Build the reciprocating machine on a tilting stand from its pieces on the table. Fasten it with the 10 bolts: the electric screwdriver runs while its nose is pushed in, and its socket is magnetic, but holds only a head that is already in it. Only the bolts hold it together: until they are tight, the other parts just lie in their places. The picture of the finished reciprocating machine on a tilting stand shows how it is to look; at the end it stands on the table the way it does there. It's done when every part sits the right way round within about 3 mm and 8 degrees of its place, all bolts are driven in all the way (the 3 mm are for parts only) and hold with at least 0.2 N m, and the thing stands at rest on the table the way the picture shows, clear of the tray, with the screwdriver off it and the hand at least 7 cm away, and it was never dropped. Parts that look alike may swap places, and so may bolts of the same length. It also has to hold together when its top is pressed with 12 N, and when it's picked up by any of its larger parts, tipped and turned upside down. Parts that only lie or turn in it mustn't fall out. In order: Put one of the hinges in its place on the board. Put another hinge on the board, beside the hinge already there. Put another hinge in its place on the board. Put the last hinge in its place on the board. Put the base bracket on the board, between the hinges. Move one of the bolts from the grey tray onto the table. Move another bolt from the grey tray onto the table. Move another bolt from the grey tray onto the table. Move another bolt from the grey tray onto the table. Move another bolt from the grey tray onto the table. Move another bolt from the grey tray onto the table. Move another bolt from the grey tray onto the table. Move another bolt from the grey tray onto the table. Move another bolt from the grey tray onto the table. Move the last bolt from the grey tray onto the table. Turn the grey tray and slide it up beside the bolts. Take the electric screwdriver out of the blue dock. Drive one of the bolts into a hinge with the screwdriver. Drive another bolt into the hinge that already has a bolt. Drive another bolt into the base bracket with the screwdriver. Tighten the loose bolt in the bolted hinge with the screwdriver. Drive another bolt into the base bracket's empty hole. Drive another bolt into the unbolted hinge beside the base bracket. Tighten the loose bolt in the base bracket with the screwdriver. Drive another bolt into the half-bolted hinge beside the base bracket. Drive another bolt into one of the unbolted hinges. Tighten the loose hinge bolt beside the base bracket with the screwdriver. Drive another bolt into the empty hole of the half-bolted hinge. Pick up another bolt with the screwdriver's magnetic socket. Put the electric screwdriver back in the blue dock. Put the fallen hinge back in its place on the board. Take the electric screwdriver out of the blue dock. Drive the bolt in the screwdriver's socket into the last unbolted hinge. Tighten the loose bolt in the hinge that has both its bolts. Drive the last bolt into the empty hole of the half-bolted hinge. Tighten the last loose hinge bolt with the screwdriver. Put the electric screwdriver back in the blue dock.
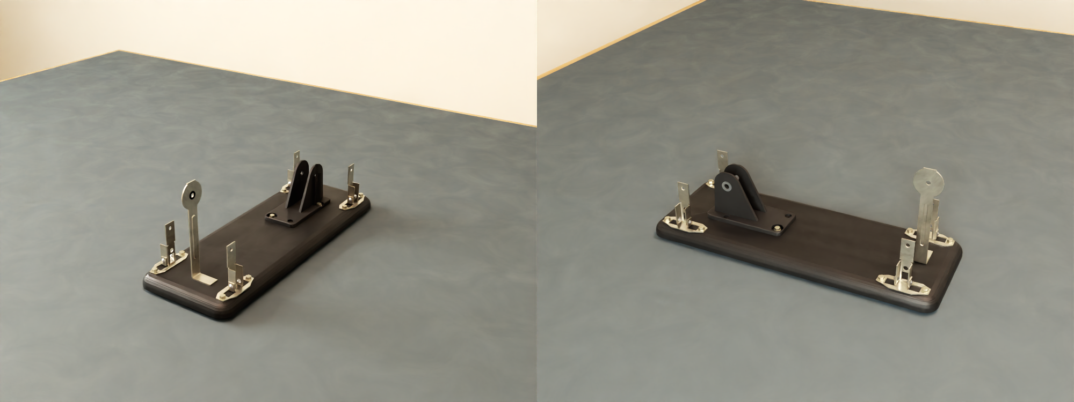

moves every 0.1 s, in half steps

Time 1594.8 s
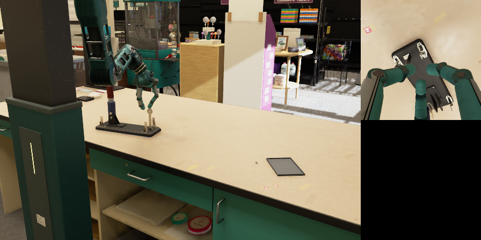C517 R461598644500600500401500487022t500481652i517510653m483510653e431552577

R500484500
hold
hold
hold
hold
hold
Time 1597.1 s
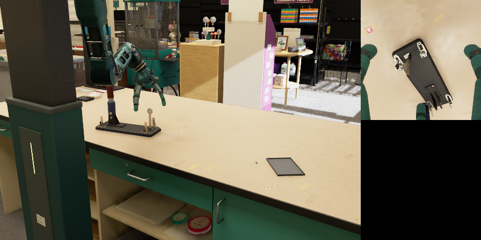C517 R461597644500600500401500486148t500416652i572542653m427542653e431552578

R499498502
R496480505500496500500
R489460513500492500500t500503500i499499499m502499499
R471456534500480500500t500508500i494496499m507496499
R453462554500468500500t500512500i490494500m510494500
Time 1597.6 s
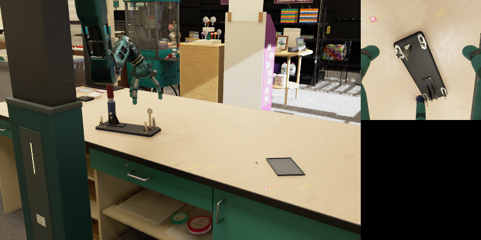C517 R458591647500600500402500479145t500419652i570540652m430540653e431551581

R445466565500462500500t500511500i490494500m510494500
R442466567500462500500t500508500i489494500m510494500
R440464568499462502500t500505500i490494500m510494500
R441464566499460502500t500504500i490494500m510494500
R441464566502460501500t500505500i489494500m510494500
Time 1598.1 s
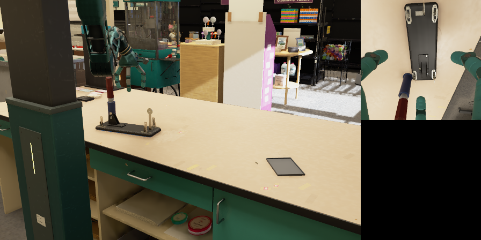C517 R441580666500600499418499443109t500434653i552530652m447530653e427546594

R442464567502462501500t500507500i489494500m510494500
R442464567502462501500t500508500i490494500m510494500
R441464566500460500500t500509500i490494500m510494500
R441464566500460500500t500509500i490494500m510494500
R442464567502462501500t500509500i496498500m504497500
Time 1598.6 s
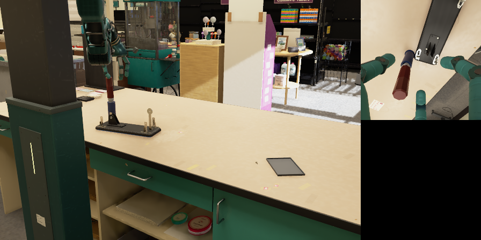C517 R426572683500600499441499419080t500445653i539522652m461523653e422537607

R443466565501462503500t500509500i496498500m504497500
R447468560501464503500t500512500i497498500m503498500
R461484544502474501500t500502499i496498499m504498499
R475502527502484501500t500509498i485491496m515491496
R489508513t500518495i476486491m525486491
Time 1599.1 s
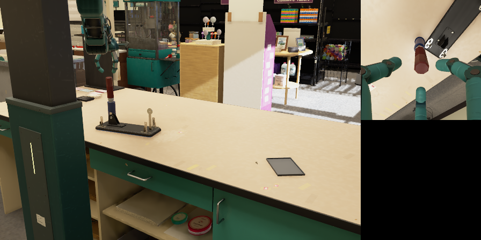C517 R414567696500600499466499406054t500459651i528516650m472516651e417528617

R497502503502498501500t500522494i475486489m526485489
Rt500498502i511506503m489506503
hold
hold
hold
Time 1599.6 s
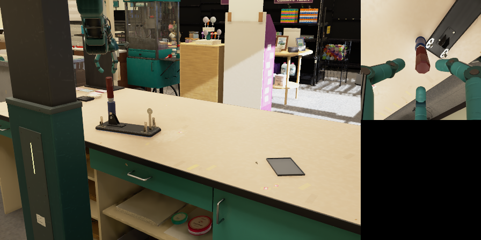C517 R414567696500600500466500406059t500461652i532519652m468519652e417528617

Ri503502501
hold
hold
hold
hold
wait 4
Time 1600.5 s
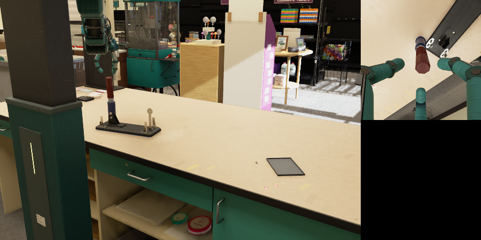C517 R414567696500600500466500406062t500461653i534520653m466520652e417528617

hold
hold
hold
hold
hold
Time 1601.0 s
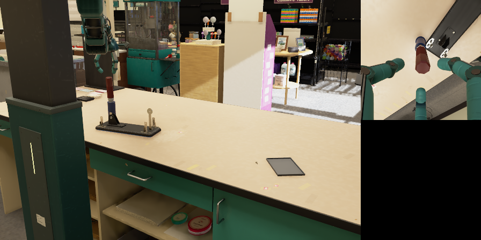C517 R414567696500600500466500406062t500461653i534520653m466520652e417528617

hold
hold
hold
hold
hold
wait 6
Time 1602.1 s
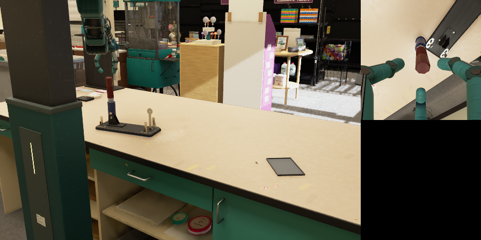C517 R414567696500600500466500406062t500461653i534520653m466520652e417528617

hold
hold
hold
hold
hold
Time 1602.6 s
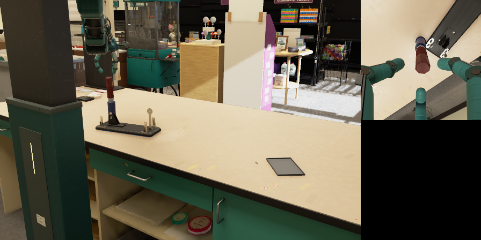C517 R414567696500600500466500406062t500461653i534520653m466520652e417528617

hold
hold
hold
hold
hold
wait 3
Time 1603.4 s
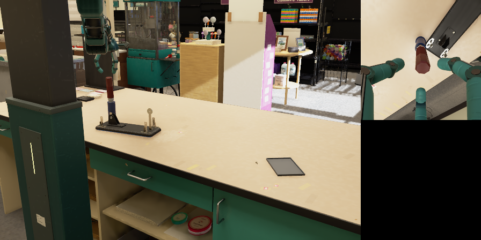C517 R414567696500600500466500406062t500461653i534520653m466520652e417528617

hold
R497516497
R493538491503500497500
R493562491506500496500
R497578497
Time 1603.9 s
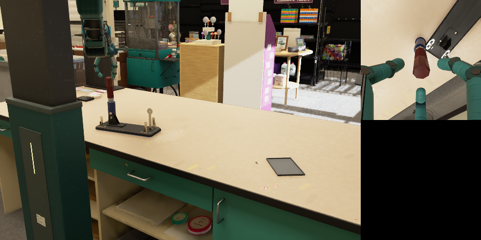C517 R413574695501600502466502406062t500461653i534520653m466520652e417531614

R500588500
R502590501
R504580501
R504564501
R502542501
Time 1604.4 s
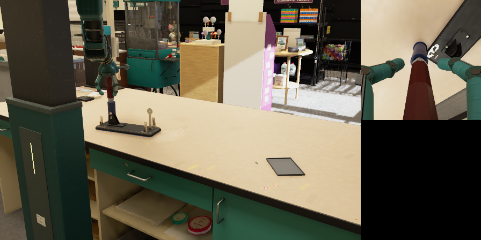C517 R413596695502600502466502406062t500461653i534520653m466520652e417532613

hold
R500502500
hold
hold
hold
hold
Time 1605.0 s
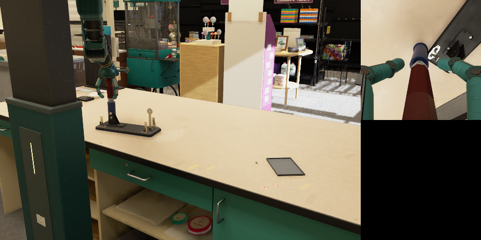C517 R413598696501600503466503406062t500461653i534520653m466520652e417532613

hold
R500500500
R500504500
R499506502
R500508500
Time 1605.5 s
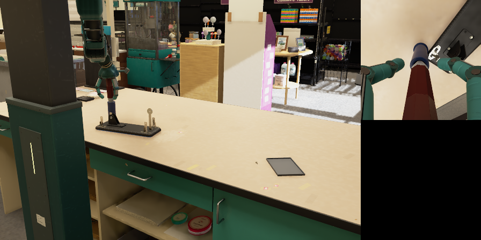C517 R413599696501600503466503406062t500461653i534520653m466520652e417531613

R500508500
R501508498
R500500500
hold
hold
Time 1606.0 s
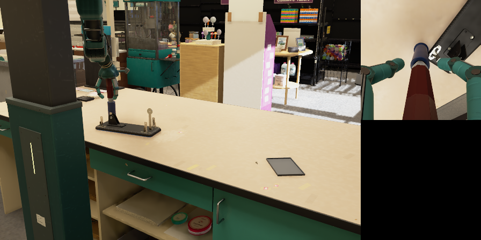C517 R413599696501600503466503406062t500461653i534520653m466520652e417531614

hold
hold
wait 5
R501502498t500505500i495497500m504498500
hold
Rt500505500m504498500
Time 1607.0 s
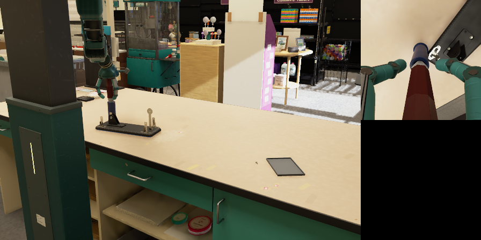C517 R413599696501600503466503406054t500465653i530517653m469518652e417531613

Rt500505500i495497500m504498500
Rt500505500m504498500
Rt500505500i495497500m504498500
Rt500505500i495497500m504498500
Rt500505500i495497500m504498500
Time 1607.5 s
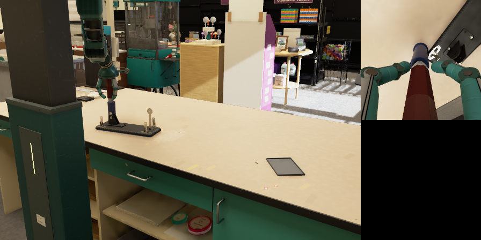C517 R413599696501600503466503406040t500473653i524514653m474515652e417531613

Rt500505500i495497500m504498500
Rt500505500i495497500m504498500
Rt500500499i495497500m504498500
Rt500499500i495497500m504498501
Ri495497500m504498501
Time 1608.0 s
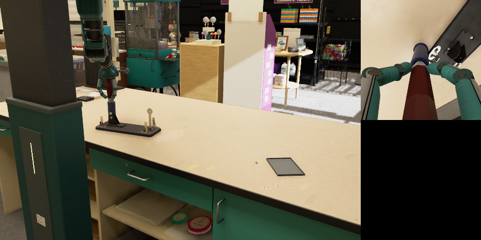C517 R413599696502600503466503406031t500474653i518510653m479512653e417531613

Ri500500499m504498500
Rt500502500i497498499m502499499
Rt500511495i486492492m513492493
Rt500521490i474485484m524486485
Rt500526487i468481477m531482478
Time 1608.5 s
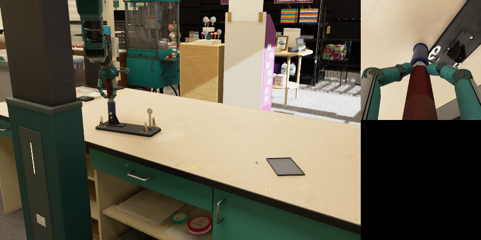C517 R413599696502600503466503406026t500476652i516509652m481511652e417531613

hold
Rt500524488
hold
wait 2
R501496503497500503500
R505494504496500505500
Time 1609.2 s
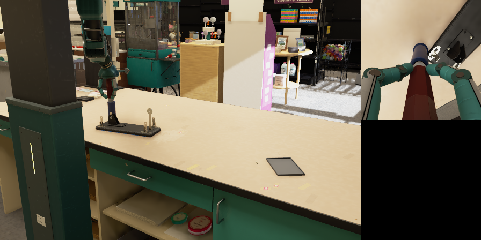C517 R413599696501600502466502406025t500477652i516509652m482511652e417531614

R511494506497500503500
R516492508
R523494508500500500500
R528494510t500523488i469483477m531483479
R532494511i469483477
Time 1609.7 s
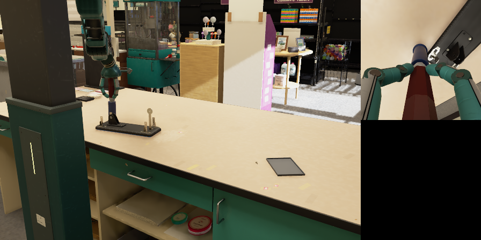C517 R416599697498600499466499406025t500478652i516509652m481511652e419529616

R536496513i469483477m531483479
R536496513i471485479
R531496513i471485479
R528498512i470485478
R528498510i470485478m530483481
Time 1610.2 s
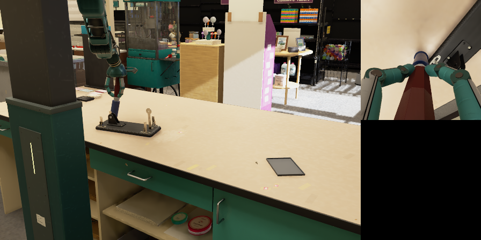C517 R422598699497600499466498406022t500480651i514508652m482511651e422527618

R532498511i470485478m530483481
R532498511t500519490i471486479m531483481
R528496510i471486479m531483481
R523492508i471487478m531483481
R514492507t500521488i472484478m532481479
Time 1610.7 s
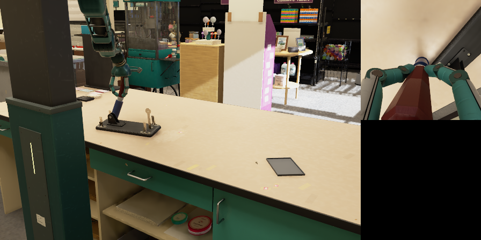C517 R427598700497600499465498406022t500480651i513507652m480511651e425525620

hold
R506496502i473485479
hold
hold
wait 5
Rm533481478
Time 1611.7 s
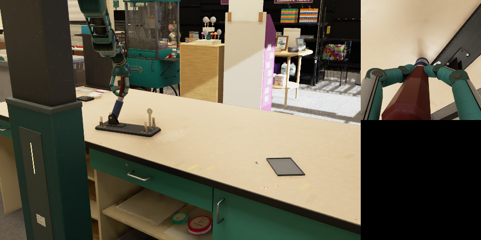C517 R427597700497600499466498406020t500481651i512507651m480512652e425525620

Ri473485480
Ri473485480
Ri473485480
Ri473485480
Ri473485480
Ri473486479
hold
Ri473486479m533480477
Ri473486480
Ri473486480
Ri473486480
Ri473486479
Ri473486480
Ri473486480
Ri473486480m533480477
Ri473486480m533480477
Ri473486480m533480477
Ri473486480m534480477
Ri473486480
Ri473486480
Ri473487480
Ri473487480
Ri473487480
Ri473487480
Ri473487480
Ri473487480
Ri473487480
Ri473487480m534480476
Ri473487480m534480476
Ri473487480m534480476
Ri473487480m534479476
Ri473487480m534479476
Ri473487480m534479476
Ri473487480m534479476
Rt499520489i473488481m534479476
Rt499520489i473488481m534479476
Rt499520489i473488481m534479476
Rt499520489i473488481m534479476
Rt499520489i473488481m534479476
Rt499520489i473488481m534479476
Rt499520489i473488481m534479476
Rt499520489i473488481m534479476
Rt499520489i473488481m534479476
Rt499520489i473488481m534479476
Rt499520489i473488481m534479476
Rt499520489i473488481m534479476
Rt499520489i473488482m534479476
Rt499520489i473488482m534479476
Rt499520489i473488482m534479476
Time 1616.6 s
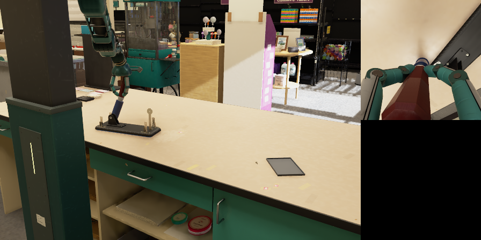C517 R428597700497600499466498406020t500481651i512507652m480512652e425525620

R501496503t499520489i473488481m534479475
R496498501t499520489i473488481m534479475
R490498499t499520489i473488481m534479475
R489498496t499520489i473489481m534479475
R487500495t499520489i473489481m535479474
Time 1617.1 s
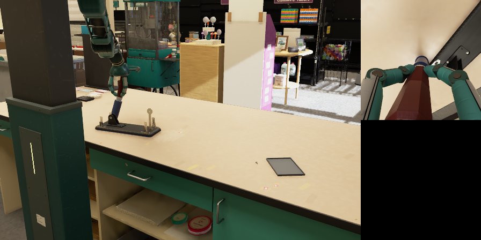C517 R425597700499600500466499406020t500482651i511507651m480511652e424526619

R486500497t499519490i473489482m535478474
R486500497t499519490i473489482m535478474
R486500497t499519490i473489482m535478473
R487502495t499518490i473489482m535478473
R489504496t499518490i473489482m535478473
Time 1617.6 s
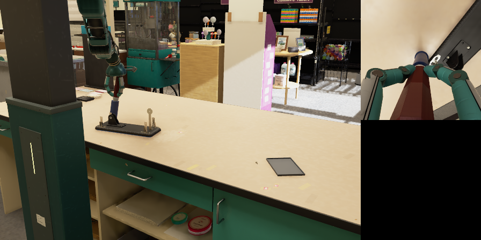C517 R421597698499600500466500406019t500482650i511507651m480511652e421528617

R489504496t499518490i473489482m534479474
R489504496t499518490i473489482m535479473
R487504495t499518490i473489482m535478472
R487504495t499517491i473489482m535479473
R487504495t499517491i473489482m534479473
